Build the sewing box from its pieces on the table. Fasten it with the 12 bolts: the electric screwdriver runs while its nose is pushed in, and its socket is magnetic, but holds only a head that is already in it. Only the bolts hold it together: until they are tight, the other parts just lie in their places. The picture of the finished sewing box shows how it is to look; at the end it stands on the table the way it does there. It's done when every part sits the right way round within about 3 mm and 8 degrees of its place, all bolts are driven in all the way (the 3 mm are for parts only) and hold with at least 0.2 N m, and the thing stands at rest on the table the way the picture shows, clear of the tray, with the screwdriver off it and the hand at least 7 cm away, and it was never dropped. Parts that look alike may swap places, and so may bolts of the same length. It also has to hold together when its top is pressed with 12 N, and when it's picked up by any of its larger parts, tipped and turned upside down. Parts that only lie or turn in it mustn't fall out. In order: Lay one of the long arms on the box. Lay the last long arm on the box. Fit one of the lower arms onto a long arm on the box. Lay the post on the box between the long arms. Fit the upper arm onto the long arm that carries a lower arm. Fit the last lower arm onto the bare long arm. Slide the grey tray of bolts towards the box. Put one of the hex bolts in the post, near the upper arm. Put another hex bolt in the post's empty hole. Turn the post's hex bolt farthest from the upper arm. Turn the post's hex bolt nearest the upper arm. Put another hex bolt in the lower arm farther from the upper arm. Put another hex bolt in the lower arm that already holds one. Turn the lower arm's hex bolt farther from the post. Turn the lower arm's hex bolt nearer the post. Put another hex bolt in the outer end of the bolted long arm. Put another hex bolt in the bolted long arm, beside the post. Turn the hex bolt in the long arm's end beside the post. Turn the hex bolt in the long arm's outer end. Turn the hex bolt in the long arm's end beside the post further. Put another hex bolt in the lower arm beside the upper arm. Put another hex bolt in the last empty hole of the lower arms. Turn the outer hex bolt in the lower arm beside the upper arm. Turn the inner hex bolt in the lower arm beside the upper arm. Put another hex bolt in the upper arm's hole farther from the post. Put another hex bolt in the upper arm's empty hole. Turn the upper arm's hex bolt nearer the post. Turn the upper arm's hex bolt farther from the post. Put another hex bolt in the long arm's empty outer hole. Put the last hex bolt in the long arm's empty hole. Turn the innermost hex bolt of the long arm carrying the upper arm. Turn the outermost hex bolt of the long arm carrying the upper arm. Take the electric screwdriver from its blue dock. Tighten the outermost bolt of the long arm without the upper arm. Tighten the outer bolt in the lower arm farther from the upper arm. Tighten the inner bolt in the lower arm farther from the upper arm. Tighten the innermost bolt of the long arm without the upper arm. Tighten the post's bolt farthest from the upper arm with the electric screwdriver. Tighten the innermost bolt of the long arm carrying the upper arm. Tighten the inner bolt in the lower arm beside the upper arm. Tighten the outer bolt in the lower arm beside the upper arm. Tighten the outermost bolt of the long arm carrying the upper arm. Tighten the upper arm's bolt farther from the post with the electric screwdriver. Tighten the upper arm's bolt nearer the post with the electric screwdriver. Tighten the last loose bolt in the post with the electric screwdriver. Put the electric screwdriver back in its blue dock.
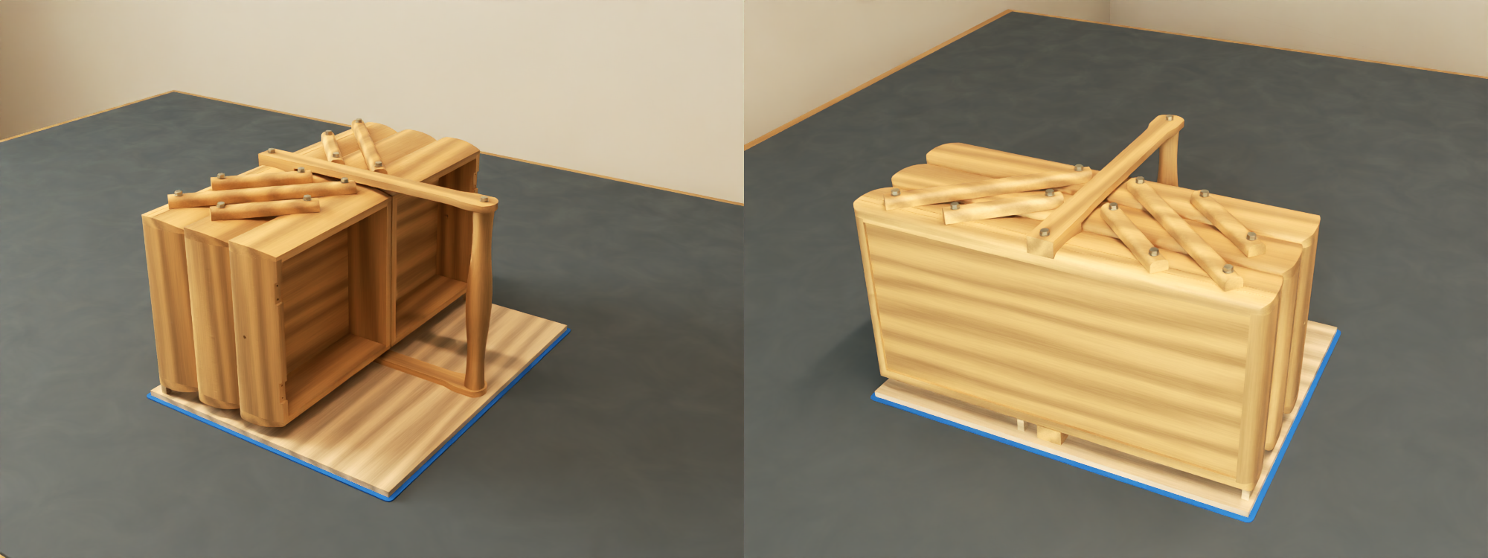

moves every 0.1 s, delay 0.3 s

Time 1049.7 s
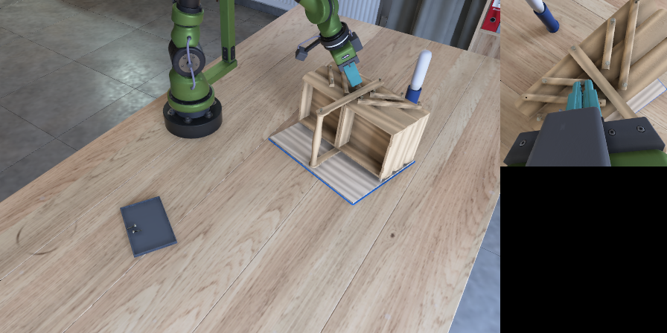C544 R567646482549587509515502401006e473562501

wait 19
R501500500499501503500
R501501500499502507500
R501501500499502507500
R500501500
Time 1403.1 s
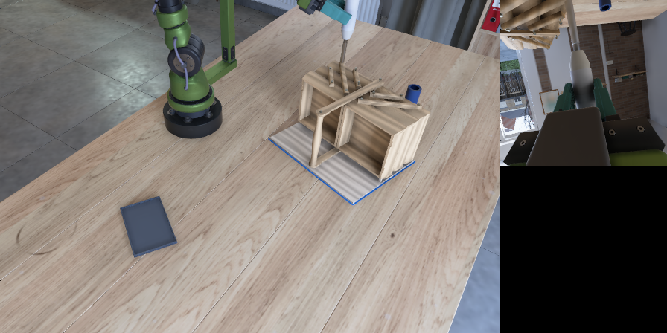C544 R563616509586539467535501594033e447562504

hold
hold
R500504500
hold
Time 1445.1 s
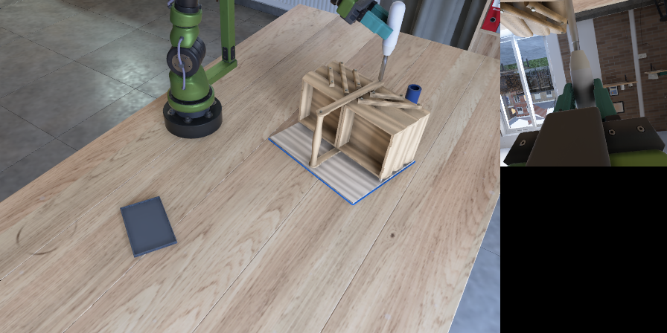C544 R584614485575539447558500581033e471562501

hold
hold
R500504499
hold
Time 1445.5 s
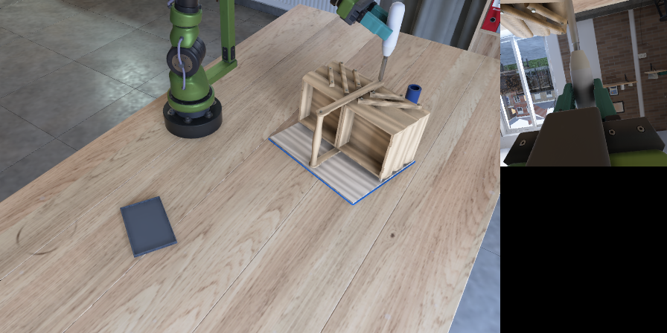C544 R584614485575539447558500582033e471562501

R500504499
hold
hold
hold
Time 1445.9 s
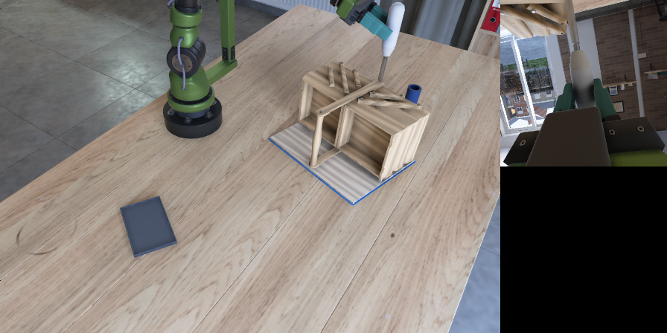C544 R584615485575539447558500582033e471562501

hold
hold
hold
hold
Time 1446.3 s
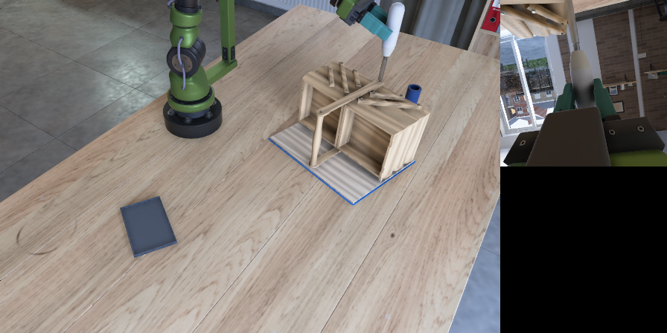C544 R584615485575539447558500582033e471562501

hold
hold
hold
hold
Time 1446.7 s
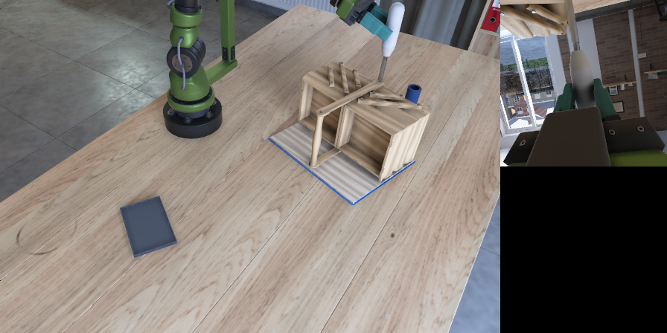C544 R584615485575539447558500582033e471562501

hold
hold
hold
hold
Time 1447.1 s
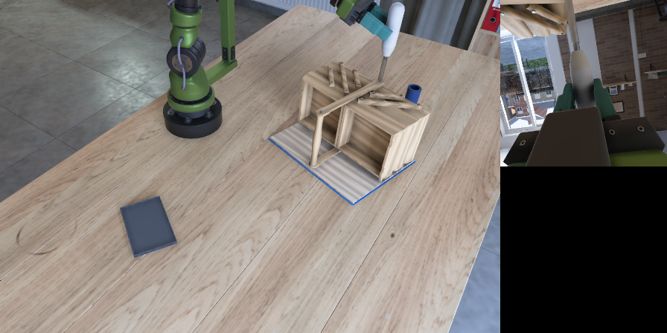C544 R584615485575539447558500582033e471562501

hold
R500504499
R500505499
hold
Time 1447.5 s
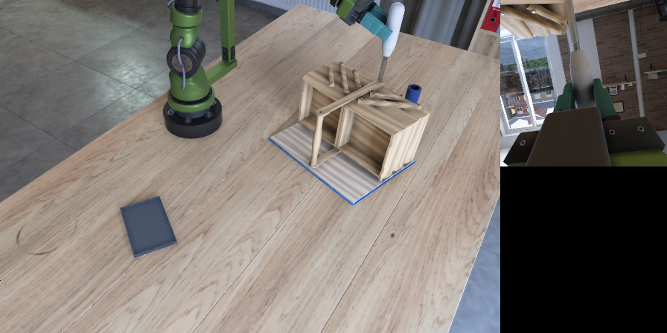C544 R584615485575539447558500582033e471562501

hold
hold
R500505499
hold
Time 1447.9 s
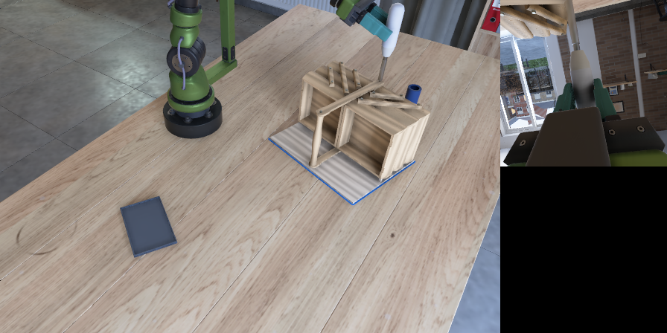C544 R584615485575539447558500582033e471562501

hold
R501504500
hold
hold
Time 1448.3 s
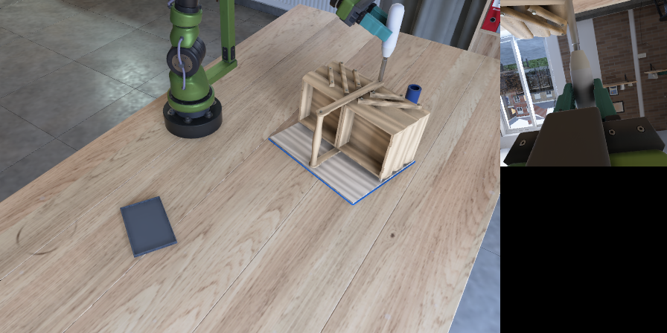C544 R584615485575539447558499582033e471562501

hold
R500504499
hold
R500505499
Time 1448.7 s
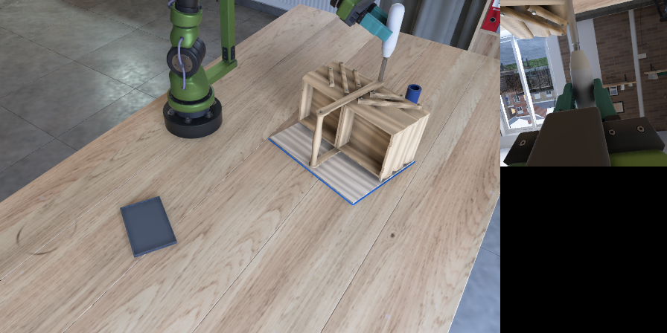C544 R584615485575539447558500582033e471562501

hold
hold
hold
hold
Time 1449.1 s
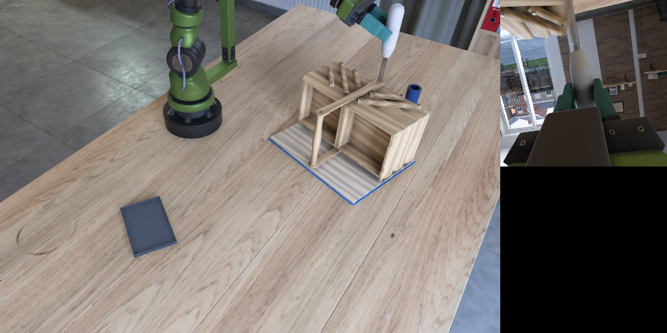C544 R584616485575539447558500582033e471562501

hold
hold
hold
hold
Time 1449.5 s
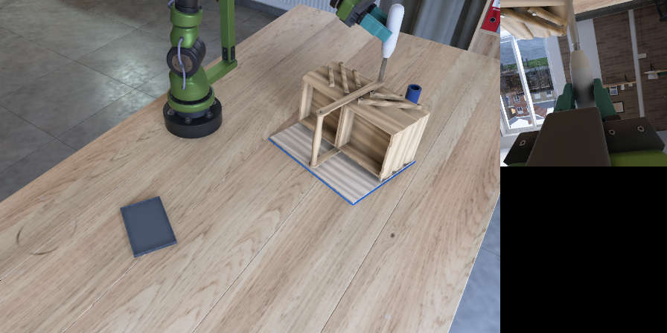C544 R584616485575539447558500582033e471562501

R500504499
hold
hold
R500505499
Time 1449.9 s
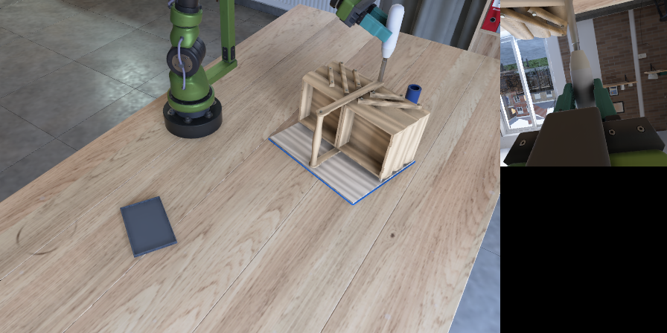C544 R584616485575539447558500582033e471562501

hold
hold
hold
hold
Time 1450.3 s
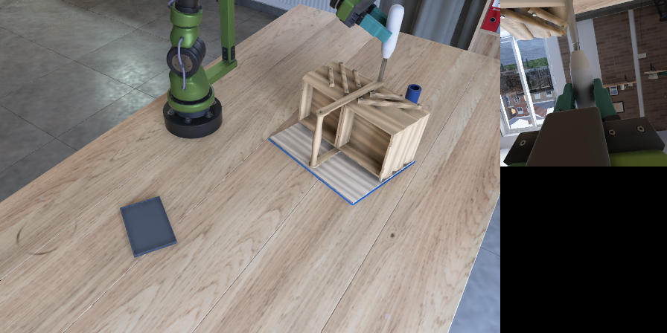C544 R584616485575539447558499582033e471562501

R500505500
hold
hold
hold
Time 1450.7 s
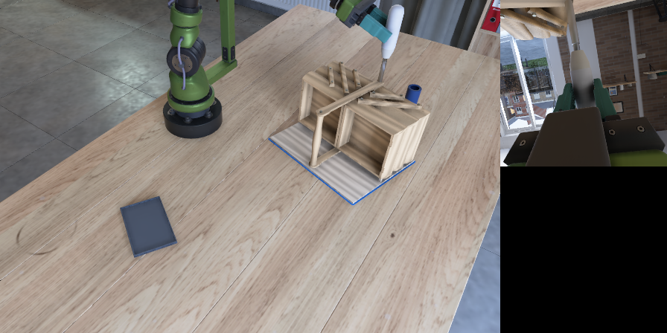C544 R584616485576539448557500582033e471562501

hold
hold
hold
hold
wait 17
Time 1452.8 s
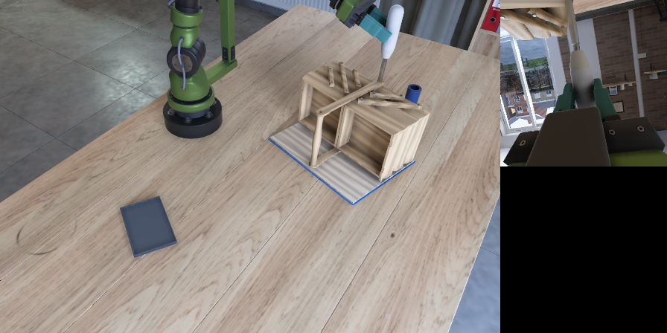C544 R584616485575539447558500582033e471562501

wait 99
R500503499
R500499500
R500493500
R501484500
R506477504500499500500
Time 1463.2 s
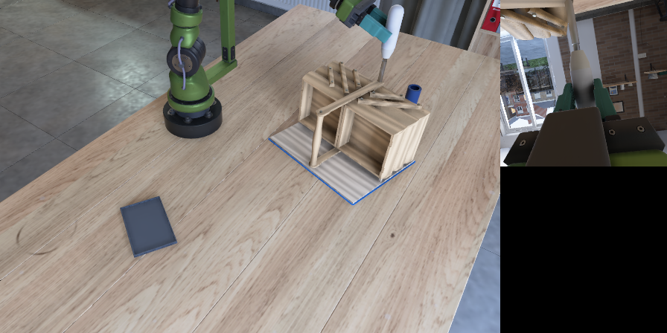C544 R584616485575539447558500582033e471562501

R518484513500497500500
R529493522500496500500
R535500526500496499500
R537505527499495499500
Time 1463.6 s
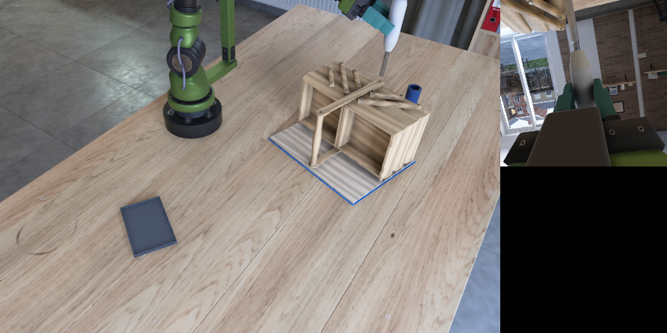C544 R585610486575540447558500582033e470561502

R536512526499495499500
R533518526500495499500
R530523524500495500500e532515508
R528527522500496500500
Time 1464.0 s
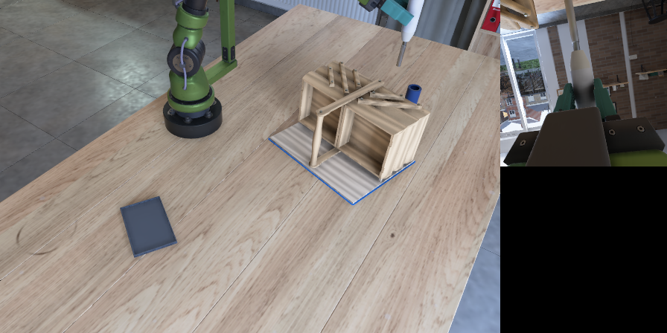C544 R599610496578540452553500585033e483565501

R526530522500496499500
R523530519500496499500
R517525515
R511520511500498500500
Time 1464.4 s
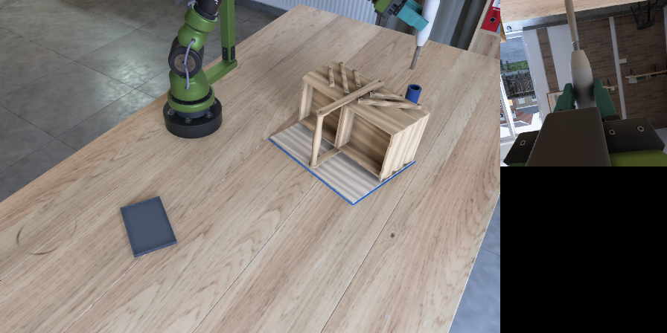C544 R612620506581540457547500588033e498571504

R506514506
R502509502
R500504500
hold
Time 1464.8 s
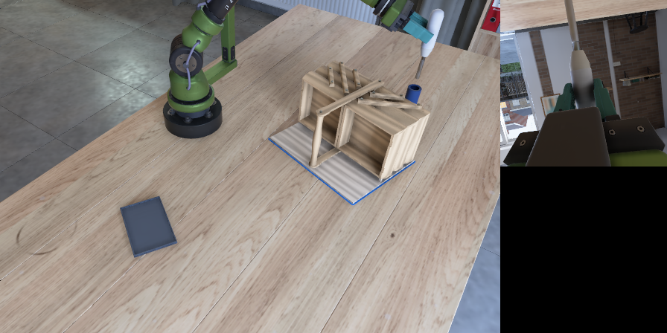C544 R620631513583540460544500590033e507578507

hold
hold
hold
hold
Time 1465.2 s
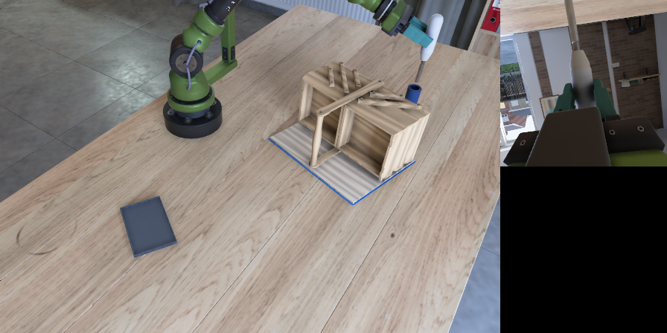C544 R621634513583540461543500590033e508579507

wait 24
R500501500
R500504500
R500510500
R500519500
R500527500
R500530500
R500531500
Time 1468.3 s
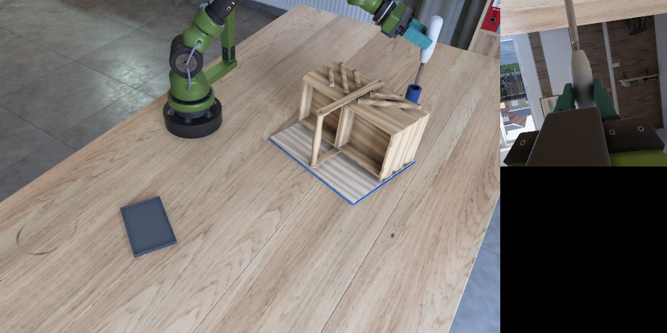C544 R621636513583540461543500590033e509579507

R500529500
R500525501
R499518501
R499513500
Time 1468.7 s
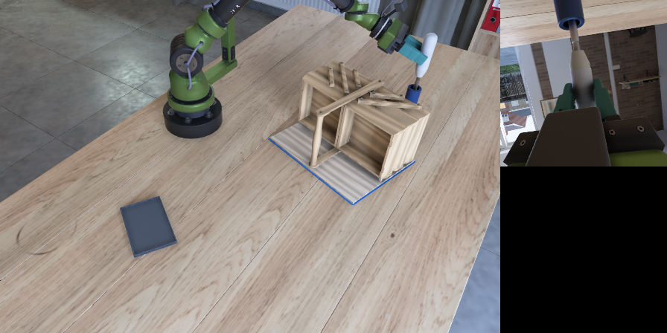C544 R621648513583539461543500590033e514584509

R500508500
R500506500
hold
hold
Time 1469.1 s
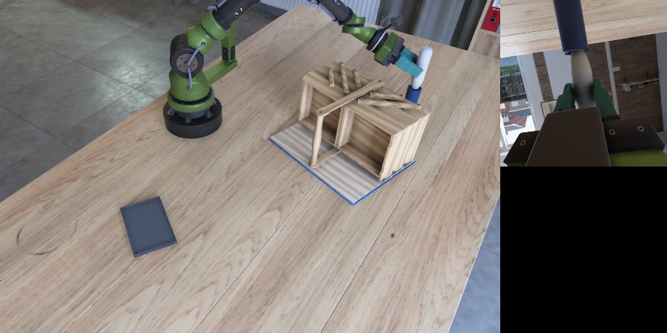C544 R621657514583539461543500590033e517587510

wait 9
R500500501500500500514
R500500501500500500509
hold
hold
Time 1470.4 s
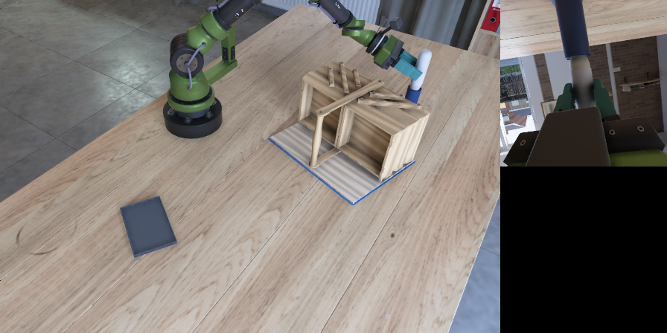C544 R621658513583539460543500590033e517588510

hold
hold
R499500500500500500505
R496499501
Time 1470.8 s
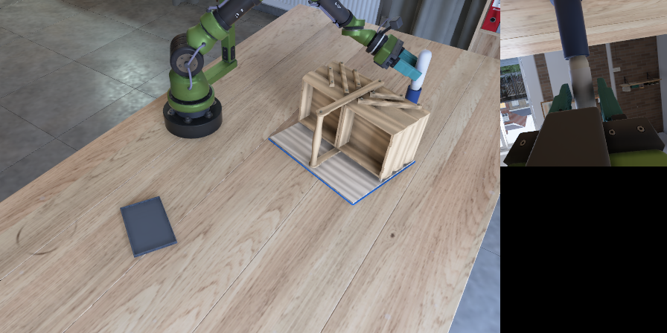C544 R621658514583539460543500590042e517588511

R491496503500500500518
R486490506
R483483509
R483473509
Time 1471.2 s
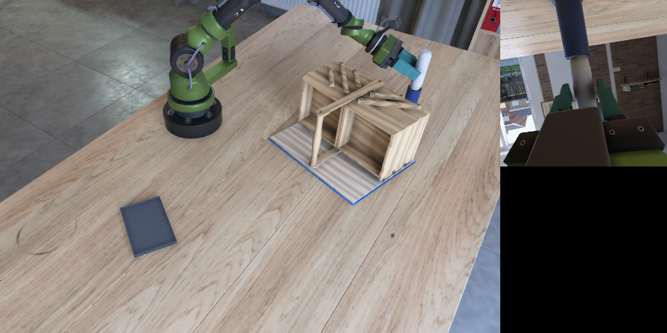C544 R620658514583539460543500590045e517588511

R484464507500500500500e478479495
R485459506
R486460505
R489466506
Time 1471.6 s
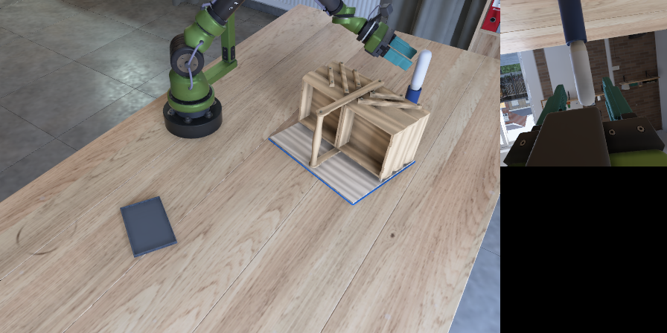C544 R613649517583539460543500590060e511581511

R492473505
R495482503
R497490501
R499495500
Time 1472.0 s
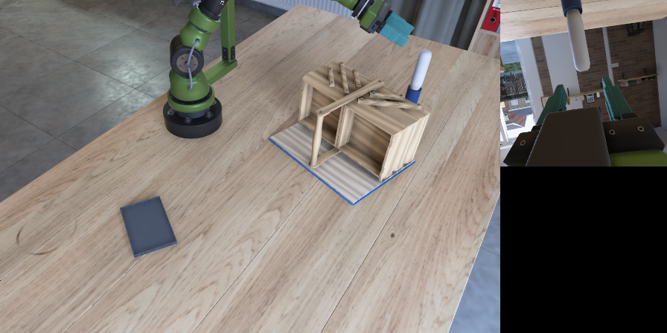C544 R607633520583539460543500590060e501573509

hold
hold
hold
hold
